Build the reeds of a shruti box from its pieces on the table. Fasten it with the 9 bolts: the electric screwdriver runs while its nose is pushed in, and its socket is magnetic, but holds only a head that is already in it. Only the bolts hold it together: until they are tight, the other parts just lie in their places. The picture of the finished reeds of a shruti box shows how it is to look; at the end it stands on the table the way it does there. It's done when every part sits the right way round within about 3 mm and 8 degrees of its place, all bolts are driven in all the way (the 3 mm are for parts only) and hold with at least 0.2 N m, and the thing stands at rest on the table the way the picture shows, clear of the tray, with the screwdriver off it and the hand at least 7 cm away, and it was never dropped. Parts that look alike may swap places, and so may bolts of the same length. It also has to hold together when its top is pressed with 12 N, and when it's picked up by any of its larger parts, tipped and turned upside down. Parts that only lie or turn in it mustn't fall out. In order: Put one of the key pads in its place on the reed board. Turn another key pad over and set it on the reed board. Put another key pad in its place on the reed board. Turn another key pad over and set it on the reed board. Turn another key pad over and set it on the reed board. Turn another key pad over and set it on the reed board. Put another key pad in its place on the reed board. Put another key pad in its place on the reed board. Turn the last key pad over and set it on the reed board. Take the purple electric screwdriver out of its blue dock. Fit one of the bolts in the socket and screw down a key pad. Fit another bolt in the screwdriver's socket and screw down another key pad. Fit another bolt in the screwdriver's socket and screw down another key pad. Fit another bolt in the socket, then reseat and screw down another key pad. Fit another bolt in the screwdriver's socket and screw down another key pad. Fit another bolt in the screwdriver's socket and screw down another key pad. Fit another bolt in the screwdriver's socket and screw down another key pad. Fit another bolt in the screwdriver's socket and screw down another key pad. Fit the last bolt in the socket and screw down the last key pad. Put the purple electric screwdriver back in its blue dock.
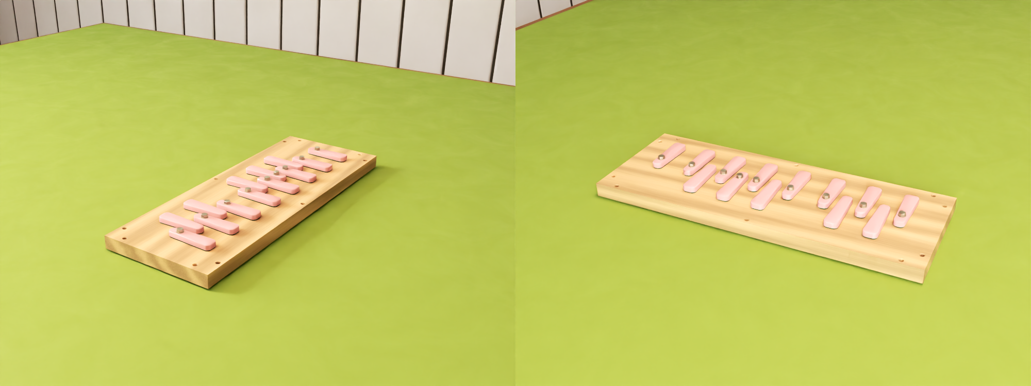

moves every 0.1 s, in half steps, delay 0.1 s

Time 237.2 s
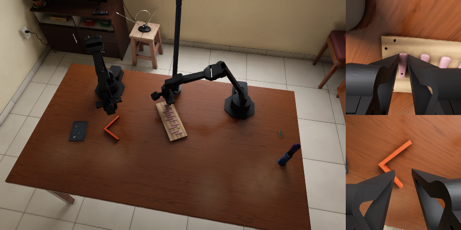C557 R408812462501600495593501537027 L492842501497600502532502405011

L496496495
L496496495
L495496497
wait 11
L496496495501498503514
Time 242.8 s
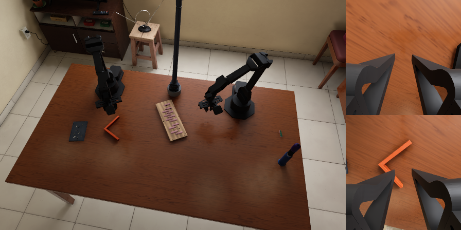C557 R408812462501600495593501536027 L563829474496600499589504545026

L614500457501426503505
L604500462499432502500
L593500467499438502500
L584498470499444502497
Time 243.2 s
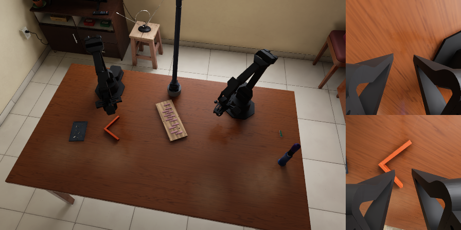C557 R408812462501600495593501536027 L581830468496600498566504575031

L578498471499448502500
L574498471499452502500
L571498471499454502500
L569498474499456502500
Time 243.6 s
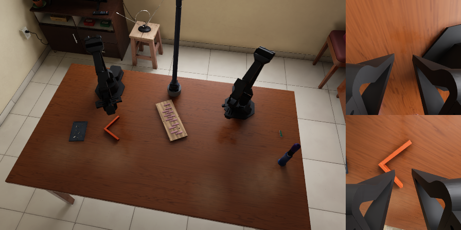C557 R408812462501600495593501536027 L593830463497600497543504590028

L566496475497458501500
L564498478497458501500
L560498476497460501505
L563498473500460500500
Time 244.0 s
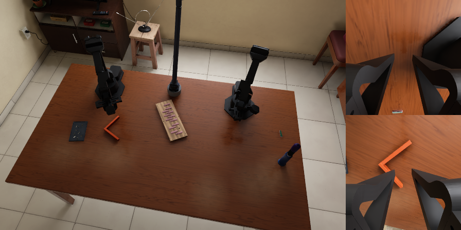C557 R408812462501600495593501536027 L603830459498600497520504598033

L563498468500460500500
L564496467498458499497
L567492463496456499500
L569490463496456499500
